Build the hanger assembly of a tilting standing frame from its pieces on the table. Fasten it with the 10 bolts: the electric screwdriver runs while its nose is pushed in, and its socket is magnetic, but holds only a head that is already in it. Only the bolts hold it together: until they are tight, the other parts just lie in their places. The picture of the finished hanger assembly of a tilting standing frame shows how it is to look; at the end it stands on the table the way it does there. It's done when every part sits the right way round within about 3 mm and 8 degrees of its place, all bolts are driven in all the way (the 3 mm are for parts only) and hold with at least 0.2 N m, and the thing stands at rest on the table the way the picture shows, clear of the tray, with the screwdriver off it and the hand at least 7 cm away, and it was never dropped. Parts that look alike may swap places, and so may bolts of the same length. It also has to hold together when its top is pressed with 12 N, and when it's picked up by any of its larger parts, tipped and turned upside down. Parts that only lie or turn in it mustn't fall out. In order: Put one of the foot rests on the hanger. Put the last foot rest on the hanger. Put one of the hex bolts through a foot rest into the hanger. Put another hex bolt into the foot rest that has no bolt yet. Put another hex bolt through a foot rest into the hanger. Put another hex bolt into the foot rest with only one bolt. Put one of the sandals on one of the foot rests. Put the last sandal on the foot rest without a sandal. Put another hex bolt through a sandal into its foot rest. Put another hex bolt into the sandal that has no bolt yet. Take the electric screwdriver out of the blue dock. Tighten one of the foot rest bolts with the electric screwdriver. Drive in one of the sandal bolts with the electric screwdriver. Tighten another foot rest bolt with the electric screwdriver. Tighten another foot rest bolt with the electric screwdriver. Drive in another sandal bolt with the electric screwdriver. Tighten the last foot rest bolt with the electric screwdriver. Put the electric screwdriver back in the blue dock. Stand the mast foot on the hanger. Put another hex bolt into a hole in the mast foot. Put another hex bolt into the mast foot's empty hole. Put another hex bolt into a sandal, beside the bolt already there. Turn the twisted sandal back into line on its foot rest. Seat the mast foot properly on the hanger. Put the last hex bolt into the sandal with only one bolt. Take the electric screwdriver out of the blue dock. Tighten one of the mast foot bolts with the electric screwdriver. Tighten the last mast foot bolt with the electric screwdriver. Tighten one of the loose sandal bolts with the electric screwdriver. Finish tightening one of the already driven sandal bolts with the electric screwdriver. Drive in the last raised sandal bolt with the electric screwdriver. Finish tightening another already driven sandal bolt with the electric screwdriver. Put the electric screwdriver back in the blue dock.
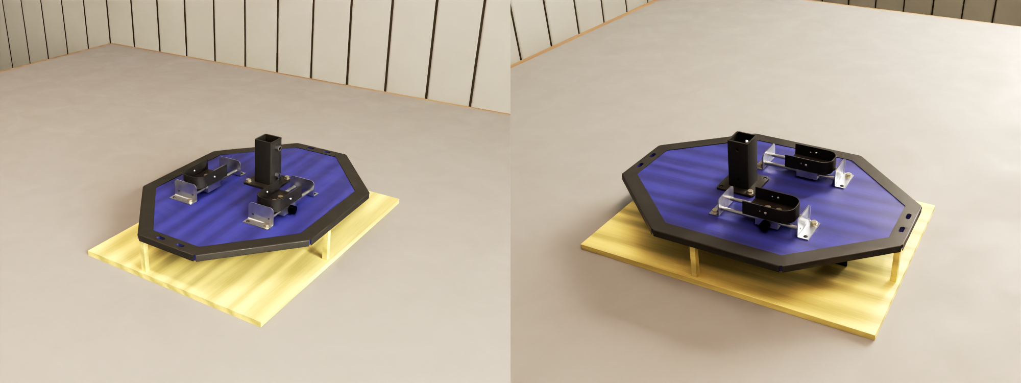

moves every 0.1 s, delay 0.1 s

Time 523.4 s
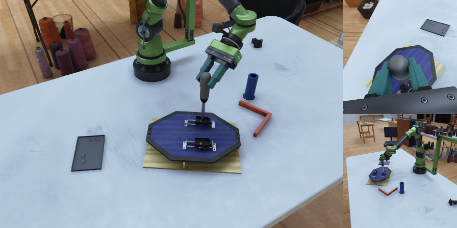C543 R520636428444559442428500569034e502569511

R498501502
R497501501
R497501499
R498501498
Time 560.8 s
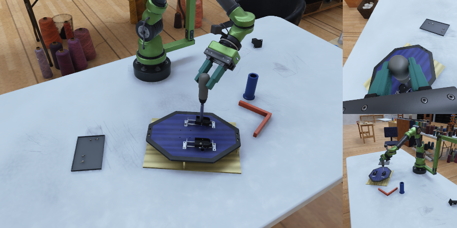C543 R520637429444559442428500569034e502569511

R500493500
R501484500
R496479499
R488483499500500499500
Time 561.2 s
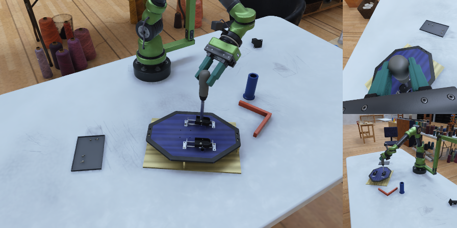C543 R520633429444559442428500569034e501568512

R475494498499500499500
R465507497498500498500
R468515497
R481517499
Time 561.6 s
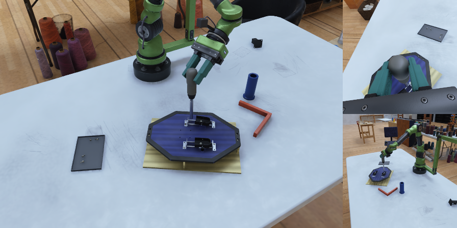C543 R508633428446559441428503569034e494566515

R492512500
hold
hold
hold
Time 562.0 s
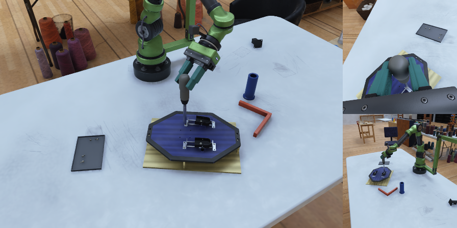C543 R505637428446560441428503569034e492565514

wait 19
R501502500
R502503500
R502504501
R502503501
